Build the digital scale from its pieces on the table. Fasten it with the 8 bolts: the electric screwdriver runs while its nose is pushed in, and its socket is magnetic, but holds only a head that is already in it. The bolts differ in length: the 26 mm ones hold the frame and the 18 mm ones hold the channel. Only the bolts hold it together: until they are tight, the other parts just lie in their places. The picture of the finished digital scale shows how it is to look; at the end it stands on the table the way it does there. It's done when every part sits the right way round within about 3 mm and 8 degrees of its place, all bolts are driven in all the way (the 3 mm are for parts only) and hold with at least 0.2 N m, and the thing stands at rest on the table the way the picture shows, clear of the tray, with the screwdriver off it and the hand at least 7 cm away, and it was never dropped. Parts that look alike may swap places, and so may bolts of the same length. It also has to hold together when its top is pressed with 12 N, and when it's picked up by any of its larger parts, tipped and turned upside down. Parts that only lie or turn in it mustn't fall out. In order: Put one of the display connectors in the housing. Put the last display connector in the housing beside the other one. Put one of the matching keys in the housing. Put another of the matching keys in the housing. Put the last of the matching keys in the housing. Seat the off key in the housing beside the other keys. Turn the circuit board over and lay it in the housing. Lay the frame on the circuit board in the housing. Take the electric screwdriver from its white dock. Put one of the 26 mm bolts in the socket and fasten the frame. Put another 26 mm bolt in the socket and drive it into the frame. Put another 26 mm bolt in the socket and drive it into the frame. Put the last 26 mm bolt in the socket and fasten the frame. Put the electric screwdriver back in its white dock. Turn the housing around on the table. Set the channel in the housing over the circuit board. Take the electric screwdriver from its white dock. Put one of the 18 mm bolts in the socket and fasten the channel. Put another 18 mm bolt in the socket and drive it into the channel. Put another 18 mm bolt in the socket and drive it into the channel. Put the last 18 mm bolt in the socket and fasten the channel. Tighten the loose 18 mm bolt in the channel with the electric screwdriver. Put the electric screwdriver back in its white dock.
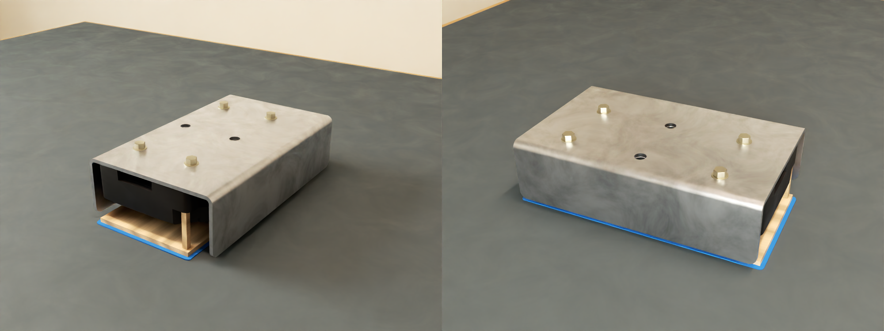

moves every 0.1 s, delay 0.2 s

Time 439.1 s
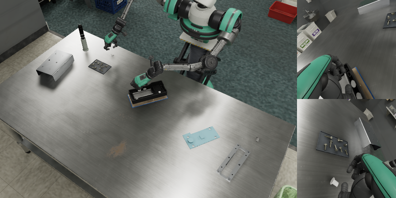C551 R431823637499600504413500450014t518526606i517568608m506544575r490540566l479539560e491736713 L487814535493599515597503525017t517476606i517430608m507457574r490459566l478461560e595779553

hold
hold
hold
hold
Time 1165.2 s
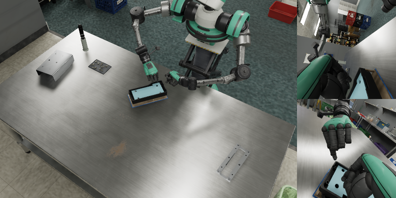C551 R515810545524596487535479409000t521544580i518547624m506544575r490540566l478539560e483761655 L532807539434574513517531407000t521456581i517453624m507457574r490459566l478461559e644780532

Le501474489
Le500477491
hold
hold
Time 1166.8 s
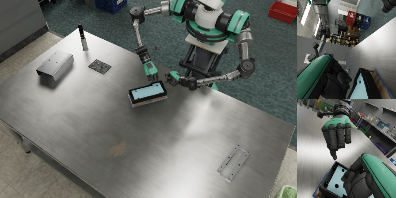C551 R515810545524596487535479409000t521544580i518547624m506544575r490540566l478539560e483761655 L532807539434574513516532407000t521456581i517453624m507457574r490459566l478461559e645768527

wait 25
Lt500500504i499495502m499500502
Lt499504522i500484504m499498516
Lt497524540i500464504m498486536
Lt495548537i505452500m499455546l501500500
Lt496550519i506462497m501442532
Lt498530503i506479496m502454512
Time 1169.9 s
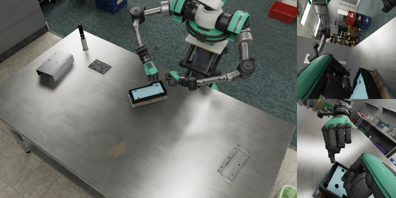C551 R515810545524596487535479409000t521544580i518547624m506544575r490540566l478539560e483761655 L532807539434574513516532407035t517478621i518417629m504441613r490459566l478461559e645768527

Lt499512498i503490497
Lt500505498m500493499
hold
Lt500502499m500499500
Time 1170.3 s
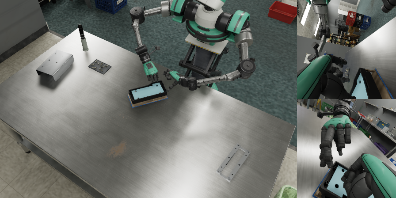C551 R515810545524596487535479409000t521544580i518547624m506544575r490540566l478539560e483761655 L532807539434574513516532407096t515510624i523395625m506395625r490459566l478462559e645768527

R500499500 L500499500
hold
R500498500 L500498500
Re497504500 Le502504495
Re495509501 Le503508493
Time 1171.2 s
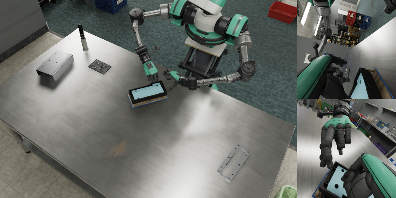C551 R515810545524596487535479409000t521544580i518547624m506544575r490540566l478539560e481765655 L532807539434574513517532407096t515512623i523395625m506394625r490459566l479462559e646772524

Re495517499 Le502515491
Re494518499 Le501515490
Re494519498 Le501516490
Re494519498 Le500517490
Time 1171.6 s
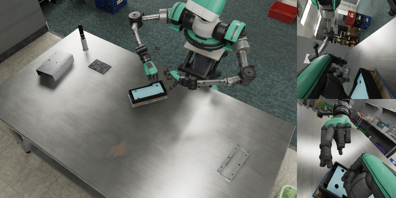C551 R515810545524596487535479409000t521544580i518547624m506544575r490540566l478539560e478772655 L532807539434574513517531407096t515512623i523395625m506394625r490459566l479462559e647779520

Re494519497 Le500517491
Re495519497 Le499516491
Re495518496 L500499500e499515491
Re495517496 Le498515492
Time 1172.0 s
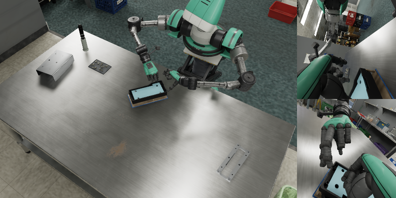C551 R515810545524596487535479409000t521544580i518547624m506544575r490540566l478539560e476781654 L532807539434574513517531407096t515512623i523395625m506394625r490459566l479462559e647786516

R500500500e496516496 L500500500e498514493
R500500500e496514496 Le498511494
Re497512497
R500501500 L500501500
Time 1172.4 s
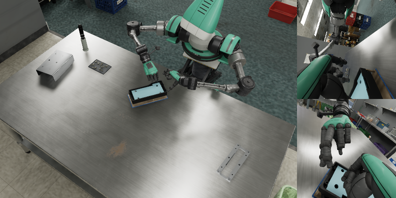C551 R515810545524596487535479409000t521544580i518547624m506544575r490540566l478539560e474788652 L532807539434574513517532407096t515512623i523395625m506394625r490459566l479462559e646792513

Re498505498 Le499506497
hold
R500503500501500499500
L500498500
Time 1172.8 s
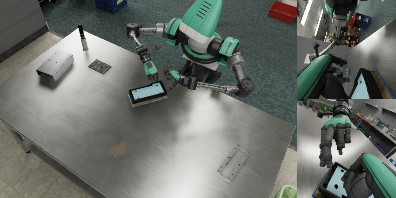C551 R515810545524596487535479409000t521544580i518547624m506544575r490540566l478539560e473791651 L532807539434574513517532407096t515512623i523395625m506394625r490459566l479462559e646795512

R501501501
hold
hold
hold
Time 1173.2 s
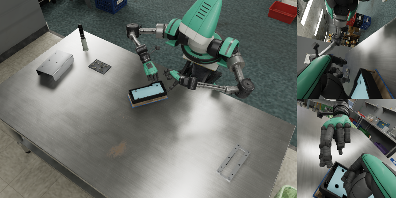C551 R515810545524596487535479409000t521544580i518547624m506544575r490540566l478539560e473790651 L532807539434574513516532407096t515512623i523395625m506394625r490459566l479462559e646794512

hold
L502500498501498499500t500498501i500502500m500503500
L506500493504493498500
L511500488507487496500t500498501
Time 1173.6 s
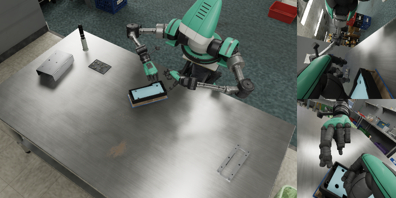C551 R515810545524596487535479409000t521544580i518547624m506544575r490540566l478539560e473790651 L532807538434574513518532407096t515512623i523397625m506394625r490459566l479462559e646794512

L516500483510481494500
L518501479511478493500
L518501477511477492500
L517500476511477492500e530488509
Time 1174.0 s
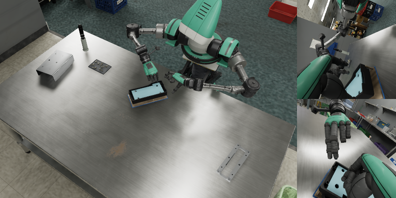C551 R515810545524596487535479409000t521544580i518547624m506544575r490540566l478539560e473790651 L539807531437578506544542420096t515510624i523402627m506397625r490459566l479462559e658793514

L517499476512476492500
L517499476512476493500
L517501475511476493500
L516501475511476493500
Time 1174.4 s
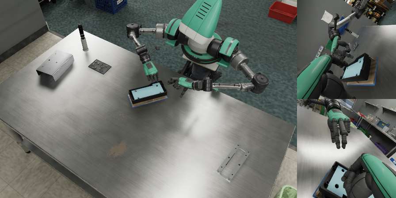C551 R515810545524596487535479409000t521544580i518547624m506544575r490540566l478539560e473790651 L546807520446584500573547450095t515510624i523402627m506397625r490459566l479462559e671789518

L515500475510476494500
L515499474510475494500
L516499474510475494500
L516500474509475495500
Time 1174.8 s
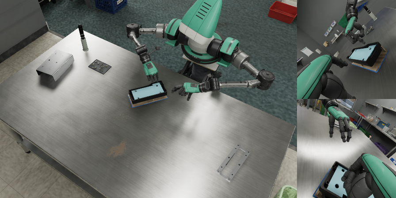C551 R515810545524596487535479409000t521544580i518547624m506544575r490540566l478539560e473790651 L554808509455589496589545488095t515510624i523402627m506397625r490459566l479462559e678785523

L516500473509474496500
L516500474509474496500e507494505
L515500474508474496500
L515501473508474496500
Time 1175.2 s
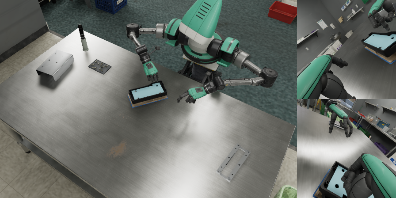C551 R515810545524596487535479409000t521544580i518547624m506544575r490540566l478539560e473790651 L561808497463592493588538528095t515510624i523402627m506397625r490459566l479462559e682783526

L514501472508474496500
L514500471508474496500
L514500472507473496500
L514501471507473496500t500502499i501493498m500498500
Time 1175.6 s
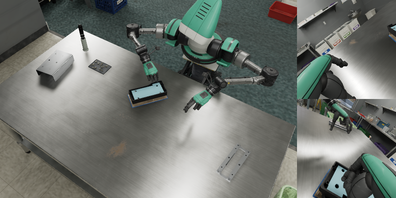C551 R515810545524596487535479409000t521544580i518547624m506544575r490540566l478539560e473790651 L568809485471595492572528564095t515510624i523402627m506397625r490459566l479462559e682782525

L513501471506473496500e487492492
L513502470506473496500
L513502470505473496500
L512501470505473497500
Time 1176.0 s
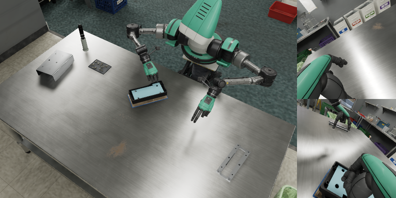C551 R515810545524596487535479409000t521544580i518547624m506544575r490540566l478539560e473791651 L575809472479597491540517590096t515511623i524395625m506395625r490459566l479462559e677780522

L512501471505473497500
L512502471504473496500
L512502471504473496500e473491491
Re500500500 L512502471504473497500
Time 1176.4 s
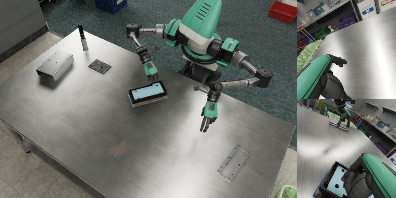C551 R515810545524596487535479409000t521544580i518547624m506544575r490540566l478539560e473791651 L581810458486599491501509600096t515512623i524395624m506395625r490459566l479462559e668778518

L513502470504473497500e469492492
L512506468505473496500
L510498468504473497500
L511503471504474496500
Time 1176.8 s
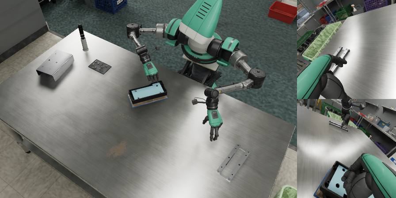C551 R515810545524596487535479409000t521544580i518547624m506544575r490540566l478539560e473789651 L587810444493600493461503592096t515512623i524395624m506395625r490459566l479462559e655774514

L509502471503475496500
L508505474503477497500
L506512484502485498500
L503517493501493499500
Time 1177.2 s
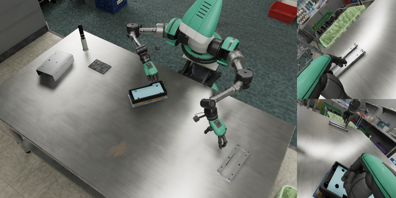C551 R515810545524596487535479409000t521544580i518547624m506544575r490540566l478539560e473790651 L592812432499600498430501571096t515512623i524395624m506395625r490459566l479462559e634774513

L501512498500497500500
L500504500
hold
hold
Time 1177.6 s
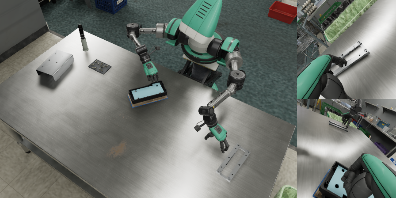C551 R515810545524596487535479409000t521544580i518547624m506544575r490540566l478539560e473790651 L593817430500600499425501566096t515512623i524395624m506395625r490459566l479462559e630776513

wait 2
B500505500
B500517500
B500532500
B500545500
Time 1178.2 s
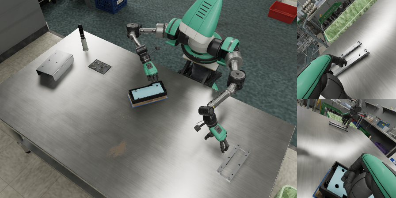C551 R515810544525596487535479409000t521544580i518547624m506544575r490540566l478539560e476790650 L594816430501600499425501566096t515512623i524395624m506395625r490459566l479462559e632776511

B500551500
B501549500
B501542500
B500530500
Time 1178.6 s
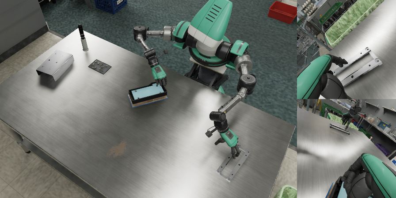C551 R533810533524596488535479409000t521544580i518547624m506544575r490540566l478539560e493790638 L612817418500600499425501566096t515512623i524395624m506395625r490459566l479462559e650776500

B500514500
hold
hold
hold
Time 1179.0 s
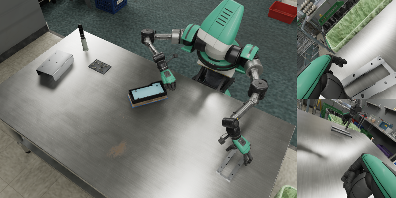C551 R542810527524596488535480409000t521544580i518547624m506544575r490540566l478539560e500790634 L620817412500600499425500566096t515512623i524395624m506395625r490459566l479462559e656776495

hold
hold
hold
hold
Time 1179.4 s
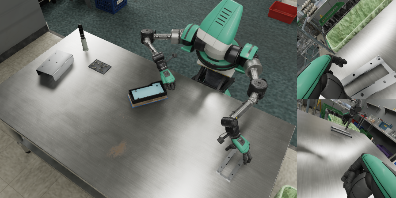C551 R541810527524596487535479409000t521544580i518547624m506544575r490540566l478539560e500790634 L620817412500600499425501566096t515512623i524395624m506395625r490459566l479462559e656776495

hold
hold
hold
hold
hold
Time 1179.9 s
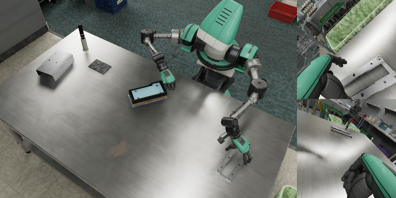C551 R541810527524596487535479409000t521544580i518547624m506544575r490540566l478539560e500790634 L619817413500600499425501566096t515512623i524395624m506395625r490459566l479462559e656776495

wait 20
L500502500
L501510500
L501517501
L502520500
L501520500
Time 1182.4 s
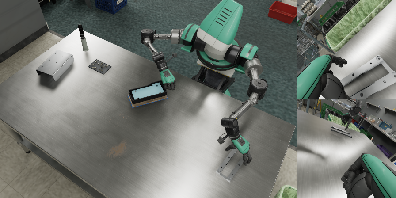C551 R541810527524596487535479409000t521544580i518547624m506544575r490540566l478539560e500790634 L620820413500600499425501566096t515512623i524395624m506395625r490459566l479462559e657778495

L501518500
L500516500
L500514500
L500512501
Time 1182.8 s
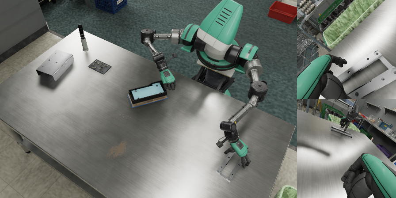C551 R541810527524596487535479409000t521544580i518547624m506544575r490540566l478539560e500790634 L620828412500600499425501566096t515512623i524395624m506395625r490459566l479462559e658782494

L501506501
hold
hold
L500500500501500500500
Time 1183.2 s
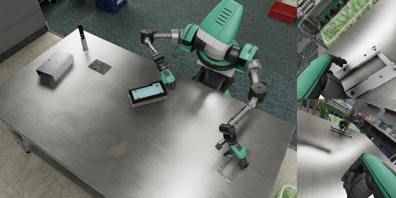C551 R541810527524596487535479409000t521544580i518547624m506544575r490540566l478539560e500790634 L620832413500600499425501566096t515512623i524395624m506395625r490459566l479462559e658783494

L500500500
hold
hold
hold
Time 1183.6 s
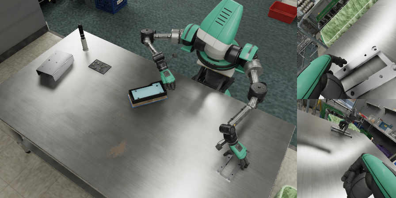C551 R541810527524596487535479409000t521544580i518547624m506544575r490540566l478539560e500790634 L620832413500600500425500566096t515512623i524395624m506395625r490459566l479462559e658784494

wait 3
Lt500496501i500501500m500501500
Lt500494502i500505501m500505500
Li500505501
Lt500495501i500502501m500501500
Lt500492501i500503501m500501500r500500499l500499499
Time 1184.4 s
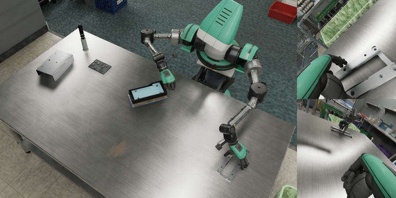C551 R541810527524596487535479409000t521544580i518547624m506544575r490540566l478539560e500790634 L620832413500600500425500566093t515507624i524399625m506399625r490459566l479462559e658784494

Lt500483502i499508502m500506501r500500497l501499498
Lt501471501i499514502m500513501l501499497
Lt502464498i499517502m500516500r500500497
Li499518502r500500497l500500498
